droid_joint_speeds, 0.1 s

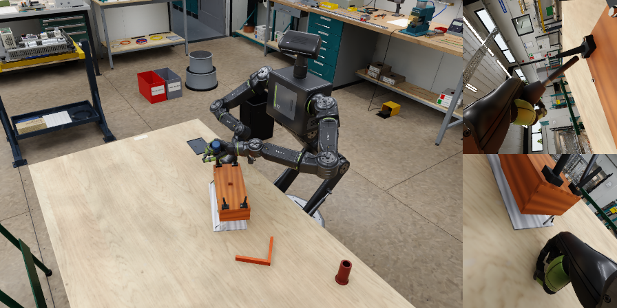R joints 48 29 -82 118 15 -82 71, 402 -20 -5, 3 0 -100, 97 25 3, 0, tips 17 39 106, 19 53 107, 6 44 73, -10 40 64, -21 39 58. L joints 66 49 -76 110 8 -23 1, 596 90 218, 93 -4 -36, -5 97 -24, 0, tips 16 -43 124, 17 -53 123, 6 -42 78, -10 -38 74, -23 -36 72. Torso joints 366. Base. Camera 1193 1204 1103, -45 -69 -56, -84 54 2

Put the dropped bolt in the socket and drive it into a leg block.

[-0.06, -0.01, 0.07, 0.00, -0.02, -0.02, -0.06, 1.00, 0.000, 0.000, 0.000, 0.000, 0.000, 0.000, 0.001, 0.001, -0.016, 0.000, 0.000, -0.016, 0.000, 0.000, 0.000, 0.00, 0.00, 0.00, 0.00, 0.00, 0.00, 0.00, 1.00, 0.000, 0.000, 0.000, 0.000, 0.000, 0.000, 0.000, 0.000, 0.000, 0.000, 0.000, 0.000, 0.000, 0.000, 0.000, 0.000, 0.000, 0.000, 0.00]
